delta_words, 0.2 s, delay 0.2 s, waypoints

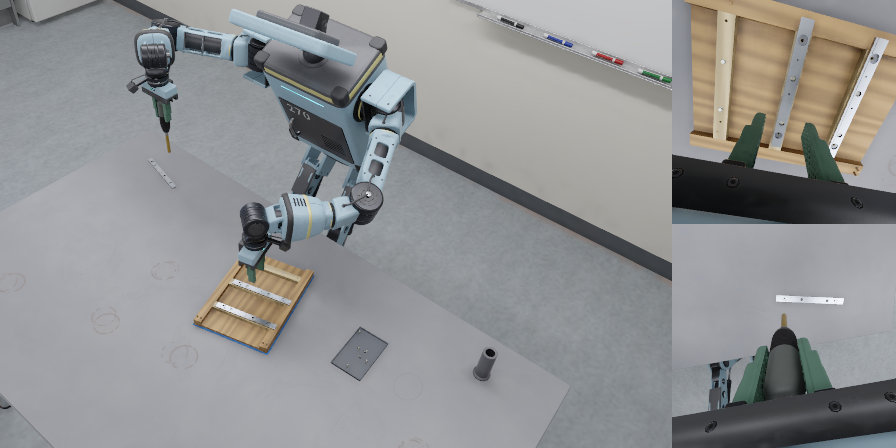R -468 1165 1641, 0 100 0, -80 0 59, 31. L -135 1348 1163, 0 100 0, -39 0 -92, 40. Base. Camera 2212, 5 70 71, 100 -7 0

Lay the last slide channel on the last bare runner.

R up 1 away 1 tipaway 0 close 31 L right 0 cw 1 B502462500
